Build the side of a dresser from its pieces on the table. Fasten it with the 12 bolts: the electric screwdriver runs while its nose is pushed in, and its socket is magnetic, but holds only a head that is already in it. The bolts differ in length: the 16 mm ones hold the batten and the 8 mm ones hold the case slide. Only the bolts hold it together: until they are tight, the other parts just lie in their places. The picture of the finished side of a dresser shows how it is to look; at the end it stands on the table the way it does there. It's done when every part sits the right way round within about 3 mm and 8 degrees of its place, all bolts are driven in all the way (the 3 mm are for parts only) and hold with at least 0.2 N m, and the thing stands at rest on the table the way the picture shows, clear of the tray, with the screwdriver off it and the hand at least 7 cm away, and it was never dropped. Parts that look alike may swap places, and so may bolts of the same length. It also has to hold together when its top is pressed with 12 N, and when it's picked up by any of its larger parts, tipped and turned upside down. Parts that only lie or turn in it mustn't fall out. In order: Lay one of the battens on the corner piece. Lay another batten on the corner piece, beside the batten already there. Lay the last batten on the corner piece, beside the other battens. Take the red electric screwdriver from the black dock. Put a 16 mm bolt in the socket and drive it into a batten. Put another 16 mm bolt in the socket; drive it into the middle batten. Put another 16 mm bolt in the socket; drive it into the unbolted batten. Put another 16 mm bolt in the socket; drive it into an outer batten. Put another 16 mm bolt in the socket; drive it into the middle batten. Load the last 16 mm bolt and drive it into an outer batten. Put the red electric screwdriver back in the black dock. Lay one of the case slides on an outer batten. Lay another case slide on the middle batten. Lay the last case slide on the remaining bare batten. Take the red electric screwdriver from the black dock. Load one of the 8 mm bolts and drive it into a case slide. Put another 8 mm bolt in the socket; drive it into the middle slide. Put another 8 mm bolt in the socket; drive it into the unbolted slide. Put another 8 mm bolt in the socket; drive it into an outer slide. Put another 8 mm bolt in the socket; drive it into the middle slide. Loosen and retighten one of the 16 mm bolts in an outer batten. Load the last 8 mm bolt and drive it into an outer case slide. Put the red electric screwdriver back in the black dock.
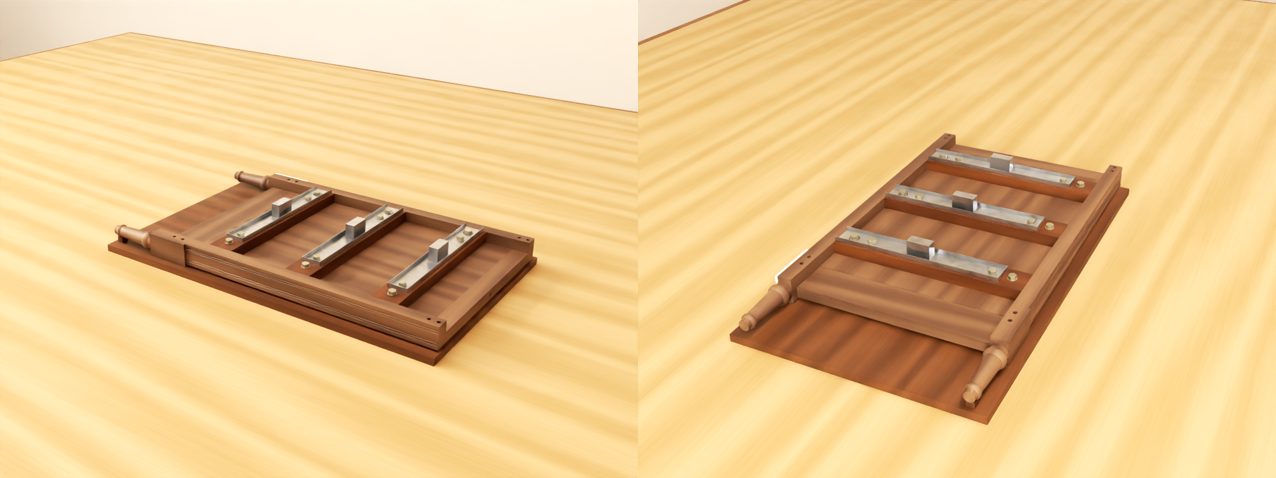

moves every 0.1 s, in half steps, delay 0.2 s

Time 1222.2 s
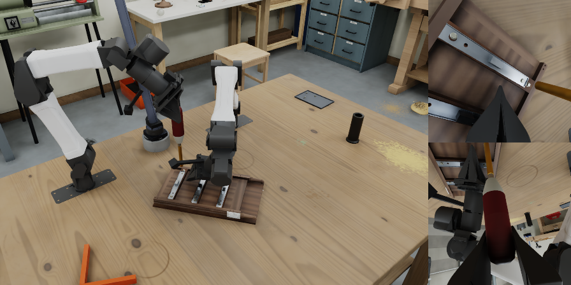C535 R470637477571570505493500600035 L473689468461586532491462592000

hold
L510508498
L510500498500502494500
L513486498499500496500
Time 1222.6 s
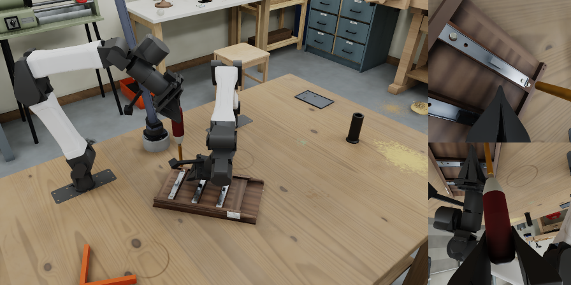C535 R470637477571570505493500600035 L473689468461586532491462592000

R516484501501502490500 L521474498
R518478498504504490500 L540466499494498497500
R527470493508510486500 L562464499493498499500
R539462488515522476500 L585468502489496500500
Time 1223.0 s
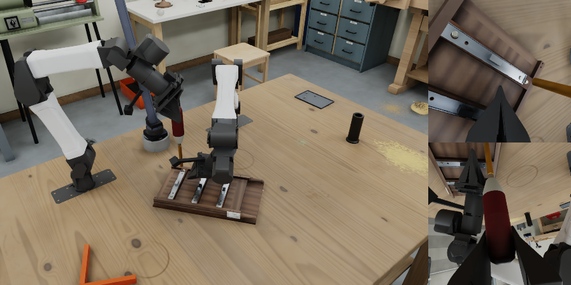C535 R470637477571570505493500600035 L475686468462587531490462592000

R553460479525536466500 L601478506487494502500
R566456469536548457500 L611482512486494500500
R572454461543554450500 L615486519486494497500
R567452454544554446500 L616490527486494497500
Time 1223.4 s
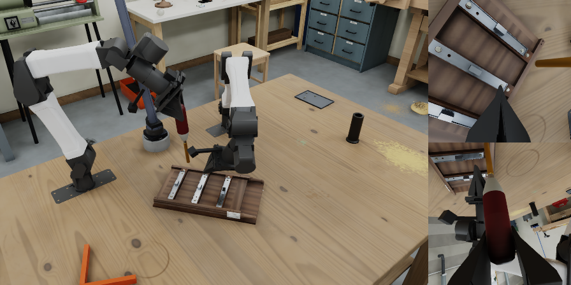C535 R474633475577564501506491599035 L489680468461589524487469594000

R557450452543548444500 L615492534486494497500
R547446454542542446500 L617494543486494497500
R539444460537534450500 L613494553487494496500
R531444468528524457500 L607492559489494495500
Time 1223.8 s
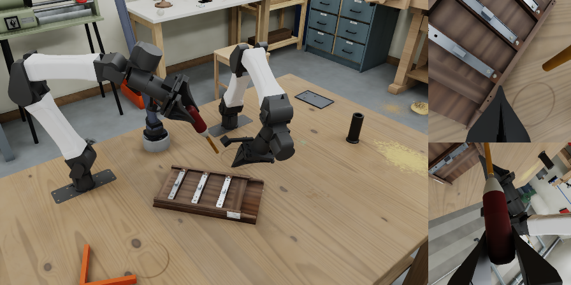C535 R484630467589543487532459586035 L512678472461591514482478596000

R522448480516516466500 L594490561489494495500
R515454490508508474500 L590492565490494493500
L586494567490494493500
L587498562491494492500
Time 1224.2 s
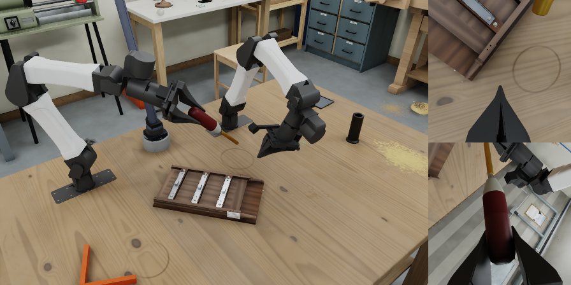C535 R488626461593528478535438570035 L532676483464593504477487597000

L590502557490492490500
L594502552490492490500
L594504552491494489500
L594506555493494487500
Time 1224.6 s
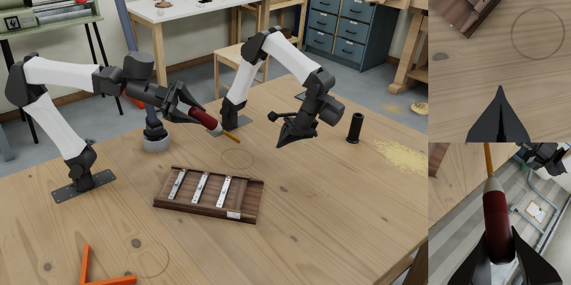C535 R488626461593527477535437569035 L549676495469595497472494596000

L593510559494492486500
L590508565494492486500
L589504572494492486500
L583500581497492486500
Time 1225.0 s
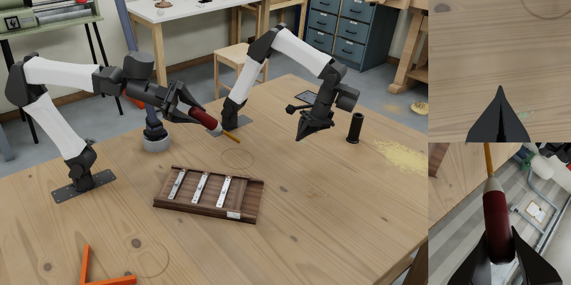C535 R488626461593527477535437569035 L567677505477597490467502594000

L579498588498492487500
L576502596500494486500
L574504602500494486500
L565500605501492487500
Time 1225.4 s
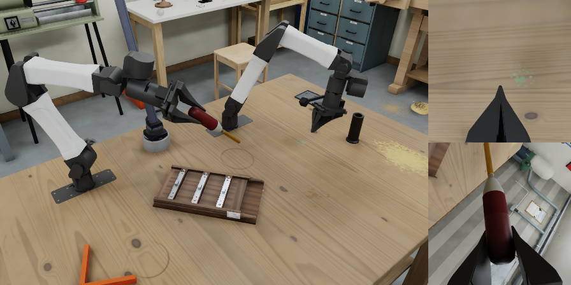C535 R488626461593527477535437569035 L583677520487598487462508592000

L560498605503492489500
L555502604505492489500
L553506607505494489506
L548508608506494491500
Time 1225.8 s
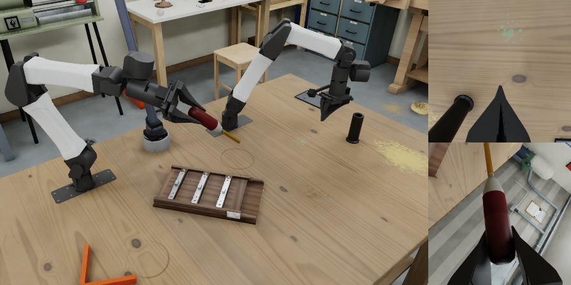C535 R488626461593527477535437569035 L596677540496599487459511590000

L546508611507494493506
L543508617507494493500
L537510622508492491500
L530512621508492494500
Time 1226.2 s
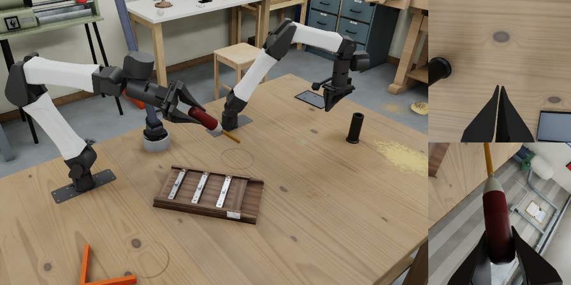C535 R488626461593527477535437569035 L606679560503599490455510589004

L520512620508494494504
L510508616510494496500
L502506616508494497503
L499506619508494497500
